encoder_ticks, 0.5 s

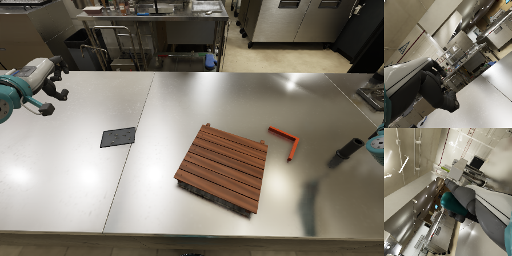R joints 81 73 -113 78 -40 -68 -115, 574 -637 302, 94 -1 33, -2 -100 0, 0, tips 66 96 78, 20 31 84, 5 25 69. L joints 25 42 6 117 31 -55 16, 588 379 314, 64 -1 -77, -77 0 -64, 29, tips 16 -17 107, 16 -77 108, 6 -44 74. Torso joints 299. Base. Head 0 48. Camera 151 0 592, 67 0 -74, 0 -100 0
2975,2873,767,2932,1598,1275,744,0,66,96,78,20,31,84,5,25,69,2333,2521,2112,3374,2400,1418,2231,29,16,-17,107,16,-77,108,6,-44,74,299,0,0,2048,2047,2595

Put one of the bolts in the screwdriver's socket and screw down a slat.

2979,2927,776,3090,1527,1263,714,0,65,96,80,21,31,72,5,29,60,2350,2518,2044,3286,2446,1414,2197,7,18,-29,106,18,-61,108,6,-43,74,299,0,0,2048,2047,2595
